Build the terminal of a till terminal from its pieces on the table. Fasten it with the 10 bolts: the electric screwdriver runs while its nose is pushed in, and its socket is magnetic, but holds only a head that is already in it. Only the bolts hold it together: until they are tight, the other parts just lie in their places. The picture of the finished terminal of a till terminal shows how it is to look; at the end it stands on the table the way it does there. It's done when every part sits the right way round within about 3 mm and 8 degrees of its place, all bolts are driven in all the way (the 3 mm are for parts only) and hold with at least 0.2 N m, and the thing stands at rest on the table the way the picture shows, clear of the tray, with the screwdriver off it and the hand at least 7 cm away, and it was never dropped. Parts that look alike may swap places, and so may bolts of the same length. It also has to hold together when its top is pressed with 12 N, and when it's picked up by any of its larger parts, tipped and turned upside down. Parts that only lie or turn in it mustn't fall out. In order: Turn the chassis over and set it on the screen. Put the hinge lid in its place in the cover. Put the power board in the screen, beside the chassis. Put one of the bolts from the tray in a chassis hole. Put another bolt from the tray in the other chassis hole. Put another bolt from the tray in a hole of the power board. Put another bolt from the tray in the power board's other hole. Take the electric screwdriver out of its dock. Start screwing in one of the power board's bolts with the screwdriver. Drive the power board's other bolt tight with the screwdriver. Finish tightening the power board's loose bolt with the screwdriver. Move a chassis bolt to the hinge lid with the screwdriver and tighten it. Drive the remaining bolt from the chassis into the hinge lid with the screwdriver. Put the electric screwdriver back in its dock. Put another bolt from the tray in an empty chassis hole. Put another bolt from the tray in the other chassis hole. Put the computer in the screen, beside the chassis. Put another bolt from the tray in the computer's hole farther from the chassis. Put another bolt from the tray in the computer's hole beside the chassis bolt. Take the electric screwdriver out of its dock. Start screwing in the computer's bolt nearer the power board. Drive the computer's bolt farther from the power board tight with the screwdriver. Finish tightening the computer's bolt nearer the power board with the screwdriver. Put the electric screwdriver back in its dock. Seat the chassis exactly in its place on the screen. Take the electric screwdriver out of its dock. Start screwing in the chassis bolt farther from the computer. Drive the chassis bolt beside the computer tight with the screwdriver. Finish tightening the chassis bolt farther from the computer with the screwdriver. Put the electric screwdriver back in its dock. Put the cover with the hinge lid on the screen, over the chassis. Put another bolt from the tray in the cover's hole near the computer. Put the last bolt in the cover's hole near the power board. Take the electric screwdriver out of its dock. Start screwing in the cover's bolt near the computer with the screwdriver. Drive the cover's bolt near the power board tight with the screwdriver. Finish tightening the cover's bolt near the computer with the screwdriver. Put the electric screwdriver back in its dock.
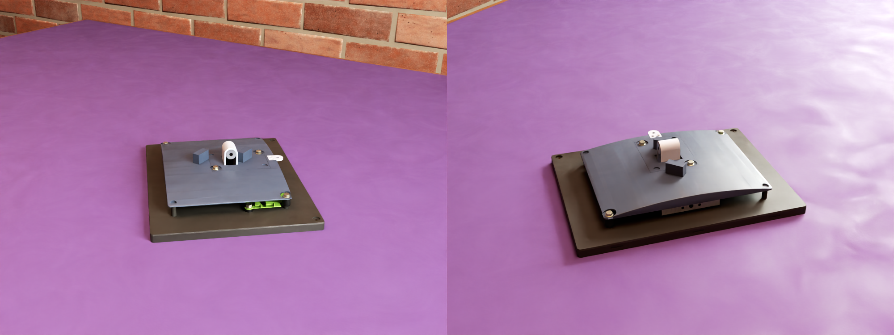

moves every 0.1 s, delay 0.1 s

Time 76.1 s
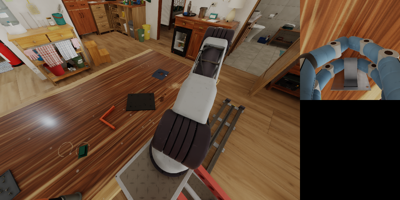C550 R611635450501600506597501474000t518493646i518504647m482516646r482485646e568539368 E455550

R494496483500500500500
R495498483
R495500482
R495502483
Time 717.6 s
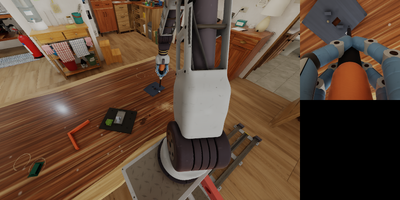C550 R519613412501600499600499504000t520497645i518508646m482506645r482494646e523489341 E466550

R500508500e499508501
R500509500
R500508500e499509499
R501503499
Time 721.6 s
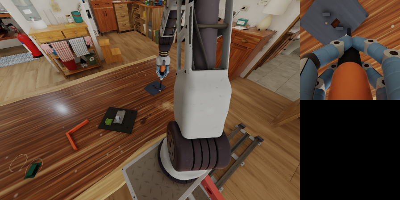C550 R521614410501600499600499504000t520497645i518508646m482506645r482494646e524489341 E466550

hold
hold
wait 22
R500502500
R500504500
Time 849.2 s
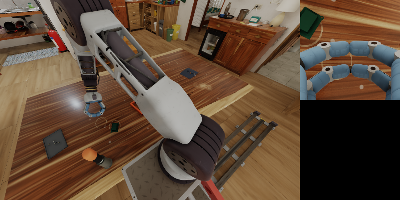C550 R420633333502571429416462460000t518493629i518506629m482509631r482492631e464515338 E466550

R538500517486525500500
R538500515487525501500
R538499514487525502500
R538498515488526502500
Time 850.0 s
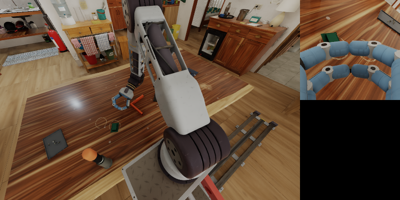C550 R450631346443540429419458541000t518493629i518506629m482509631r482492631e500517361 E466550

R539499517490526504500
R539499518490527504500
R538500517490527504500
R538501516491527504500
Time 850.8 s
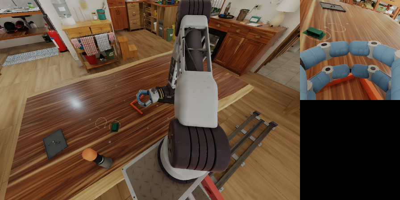C550 R481630361403517485480471594000t518493629i518506629m482509631r482492631e545525369 E466550

R540498514493528505500
R540499515493528505500
R540499516493528504500
R540500516494528503500
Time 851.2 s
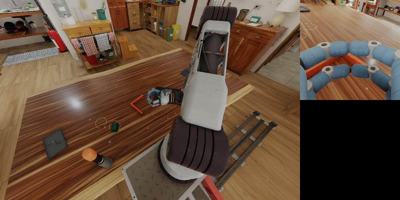C550 R495629368402511519517480597000t518493629i518506629m482509631r482492631e560528366 E466550

R538500516494528504500
R538500516494528504500
R539499516494527503500
R539500516495524502500
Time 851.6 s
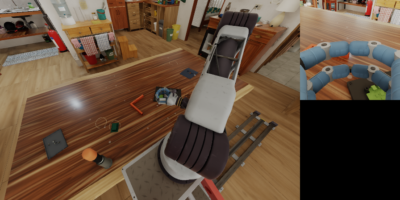C550 R512629376417510555554490583000t518493629i518506629m482509631r482492631e575531360 E466550

R538502516496520502500
R537506516497515501500
R536512515499509501500
R529518512
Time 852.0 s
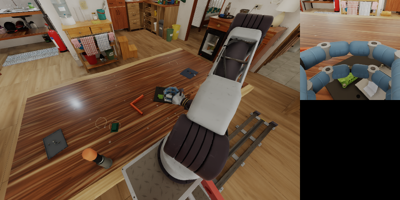C550 R529630383436512576576497565000t518493629i518506629m482509631r482492631e583531356 E466550

R520523508500502500500
R511521504
R505516501
R501509500
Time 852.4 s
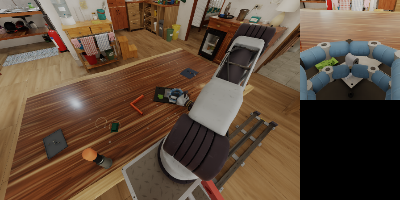C550 R538639387439511579579497561000t518493629i518506629m482509631r482492631e590540354 E466550

hold
hold
hold
hold
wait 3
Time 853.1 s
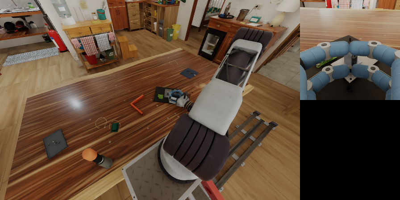C550 R538640387439512579579497561000t518493629i518506629m482509631r482492631e590541355 E466550

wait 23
R501499499499500501500
R501499499499500502500
hold
hold
hold
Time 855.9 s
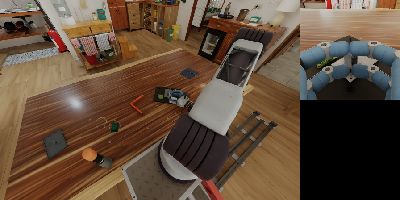C550 R539640386439511578579499561000t518493629i518506629m482509631r482492631e591541354 E466550

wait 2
R501502500
R501504500
R500506500
R500505500
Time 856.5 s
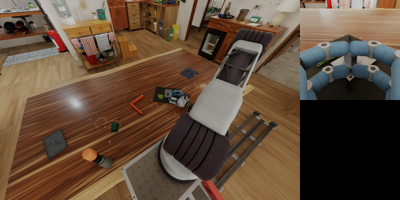C550 R539641386439511578579499561000t518493629i518506629m482509631r482492631e591542354 E466550

R500503500
hold
hold
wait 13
R500500500501500499500
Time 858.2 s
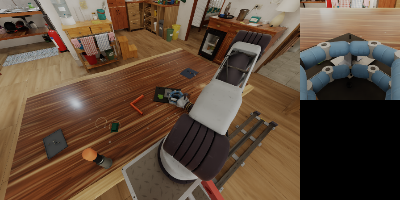C550 R539642386439511578579499561000t518493629i518506629m482509631r482492631e591543355 E466550

hold
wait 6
R500501500
R500502500
hold
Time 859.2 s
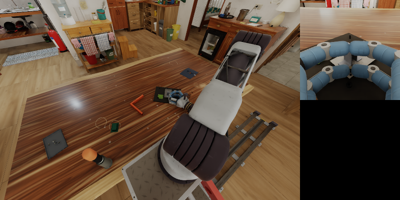C550 R539642386439511579579498561000t518493629i518506629m482509631r482492631e591544355 E466550

hold
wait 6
R500501500
R500502500
hold
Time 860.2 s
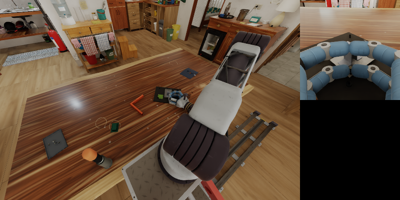C550 R539643386439511579579498561000t518493629i518506629m482509631r482492631e591544355 E466550

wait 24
R500501500
hold
R500501500
R500501500
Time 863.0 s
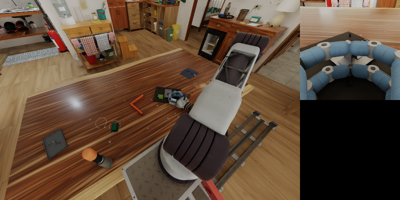C550 R539643386439511579579498561000t518493629i518506629m482509631r482492631e591545355 E466550

hold
hold
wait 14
R500501500
R500502500
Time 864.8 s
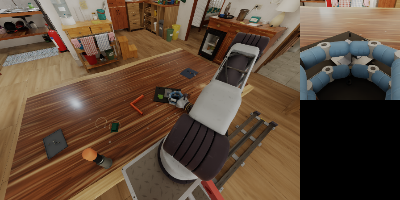C550 R539644386439511579579498561000t518493629i518506629m482509631r482492631e592545355 E466550

hold
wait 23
R500501500
R500502500
hold
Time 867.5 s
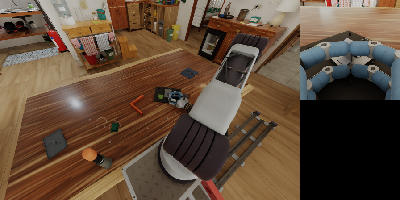C550 R539644386439511579579498561000t518493629i518506629m482509631r482492631e592546355 E466550

hold
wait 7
Rt500500501i500499500m500497499r500502499
Rt500499501i500502501m500499500r500500499
Rt500498501i500503501m500501500r500499500
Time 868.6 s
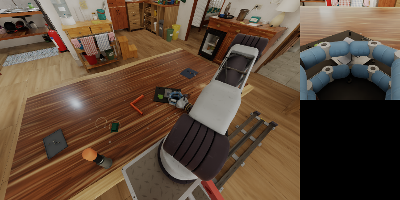C550 R539645386439511579579498561000t518492630i518507630m482509631r482491631e592546355 E466550

Rt500497500i500504501m500502500r500498500
Rt500497500r500497500
Ri500502500m500502500r500498500
hold
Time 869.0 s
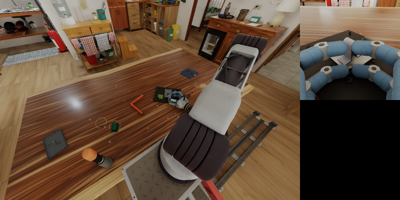C550 R539645386439511579579498561006t518489630i518511631m482511631r482489630e592546355 E466550

hold
hold
hold
hold
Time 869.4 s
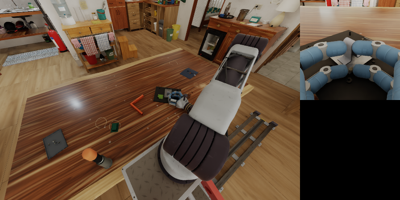C550 R539645386439511579579498561006t518489630i518511631m482511631r482489630e592546355 E466550

hold
hold
hold
R500498500
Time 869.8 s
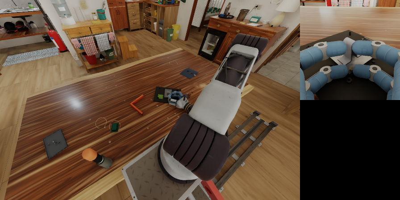C550 R539645386439511579579498561006t518489630i518511631m482511631r482489630e592546355 E466550

R500495499
R500492499
R501491500
R501491500
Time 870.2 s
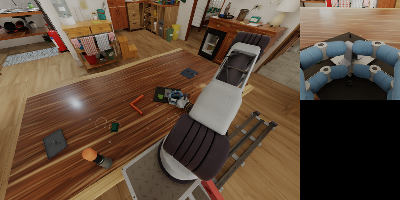C550 R539642386439511579579498561006t518489630i518511631m482511631r482489630e591543355 E466550

R500491500
R499493501
Re499497504
hold
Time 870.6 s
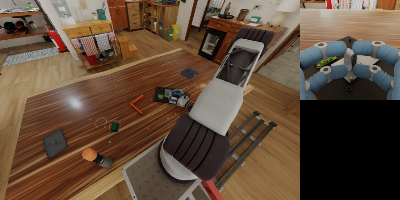C550 R539640387439511579579498561006t518489630i518511631m482511631r482489630e590541355 E466550

hold
hold
hold
hold
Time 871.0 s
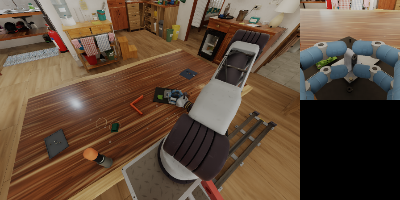C550 R538642387439511579579498561006t518489630i518511631m482511631r482489630e590543356 E466550

hold
hold
hold
hold
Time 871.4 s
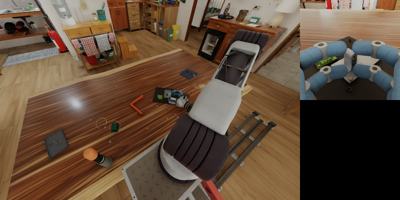C550 R538642387439511579579498561006t518489630i518511631m482511631r482489630e590543356 E466550

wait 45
B500498500
B500489500
B499475500
B498460500
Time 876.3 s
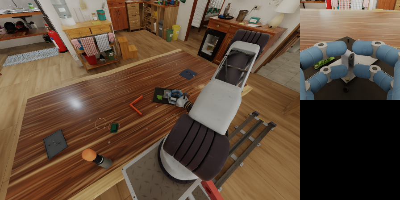C550 R538642387439511579579498561006t518489630i518511631m482511631r482489630e589543355 E466550

B498449500
B498441500
B498437500
B498438500
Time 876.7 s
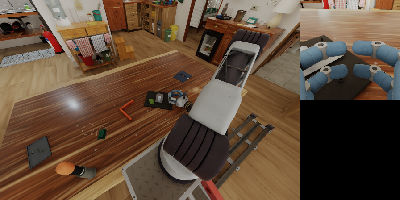C550 R538642387439511579579498561006t518489630i518511631m482511631r482489630e587543354 E466550

B497443501
B498452501
B499464500
B499478500
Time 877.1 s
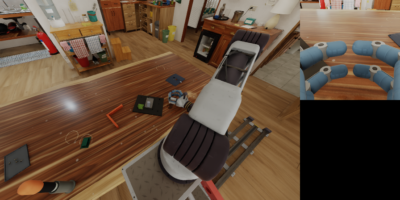C550 R538642387439511578579498562006t518489630i518511631m482511631r482489630e590543355 E466550

hold
hold
hold
hold
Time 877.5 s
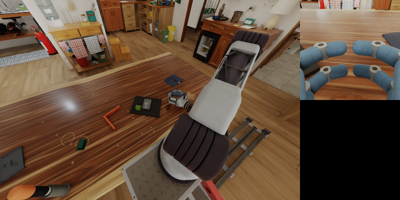C550 R538642387439511579579498561006t518489630i518511631m482511631r482489630e590543356 E466550

hold
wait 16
Ri500501500
R500495500500499500500t500496500i500504500m500504500r500496500
R499489500499498501500t500492500i500508500m500507500r500492500
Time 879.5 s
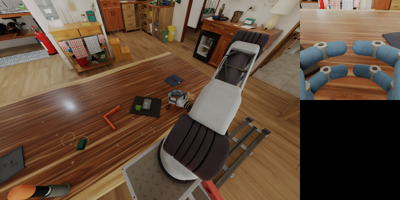C550 R538642387439511579579498561007t518489630i518511631m482512631r482489630e590542355 E466550

R498477500496493503500t500490501i500510500m500510500r500490500
R496467498493487506500t500489500i500511500m500511500r500489500
R487463492489481508500t500489500i500512500m500512500r500488500
R475467486485475509500t500489501i500512501m500512501r500488501
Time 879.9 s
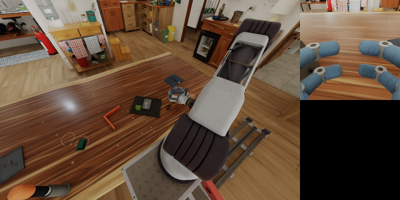C550 R537631386429513569570507571030t518477631i518522631m482522631r482478630e587527351 E466550

R464476481482471508500
R459486478479468505500m500505500
R455494475478468502500t500499500
R455498473478469498500
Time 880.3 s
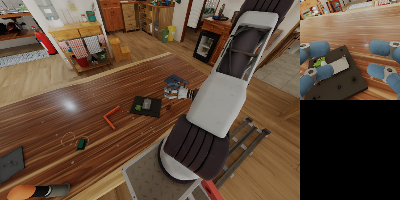C550 R521623377406519530535534587049t518467632i518532631m482532631r482468631e574516352 E466550

R454499473478470494500
R454498475479471491500
R453497475481472488500
R453498474483473485500
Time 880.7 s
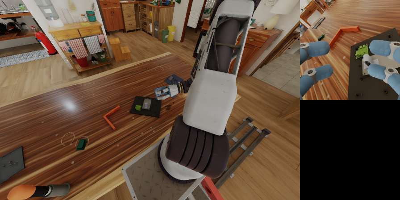C550 R502622364406530482503560580049t518468632i518532631m482533631r482468631e551510358 E466550

R453498473486475482500
R453499472489476480500
R453498472492478478500
R452499473495479477500
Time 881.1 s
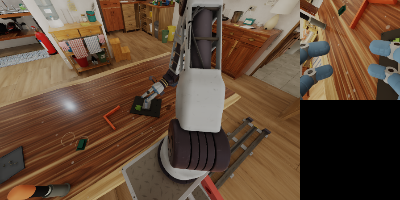C550 R483622352430545444495574567049t518468632i518532631m482533631r482468631e524503356 E466550

R453498474498481477500
R453498475501482477500
R452498473505484478500
R450500472509485479500
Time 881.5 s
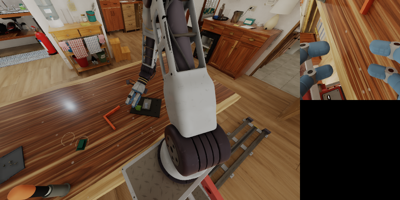C550 R467622342462560430501576565049t518468632i518532631m482533631r482468631e503499348 E466550

R450500469511487481500
R450499469514488483500
R450498468516489485500
R449496469517491488500
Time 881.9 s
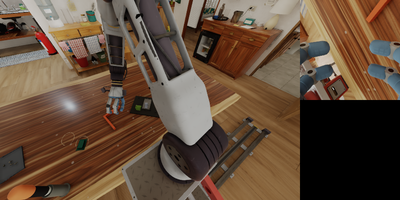C550 R444622328499579439508561579049t518468632i518532631m482533631r482468631e478493326 E466550

R451497469518492491500
R453497470520493495500
R454497469520493498500
R454496467519494501500
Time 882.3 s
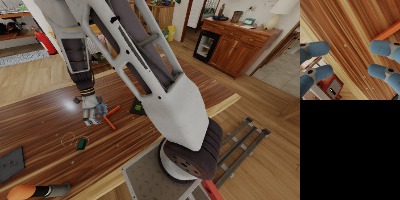C550 R424621317515592463503537593049t518468632i518532631m482533631r482468631e467491307 E466550

R454500468518495504500
R457506471517496507500
R459516474515496509500
R462526476512496510500
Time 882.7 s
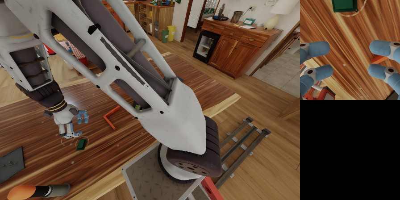C550 R405623305511599489495512599049t518468632i518532631m482533631r482468631e460492293 E466550

R469536482508498508500
R479544488504499506500
R489547495502499504500
R497545499
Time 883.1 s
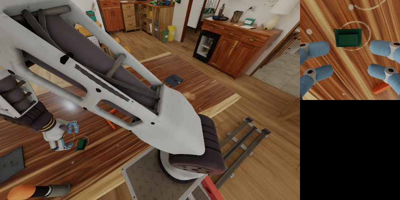C550 R393638298501600499491501600049t518468632i518532631m482533631r482468631e448502288 E466550

R500534500
R501522500
R501510500
R501504500
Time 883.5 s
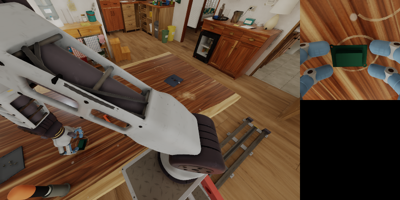C550 R393651298500600500490500600049t518468632i518532631m482533631r482468631e443509289 E466550

hold
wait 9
R500501500
R500504499
R500506499
